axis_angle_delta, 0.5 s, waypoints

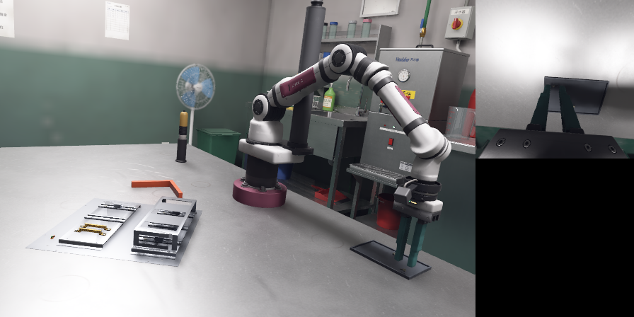R -13 494 35, 0 0 -100, 2 -100 0, 18. Camera 711 862 376, -57 -79 -22, -82 56 10

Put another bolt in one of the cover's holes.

position: 0.0 -0.1 -1.9; rotation: -0.08 0.00 1.00 0.9
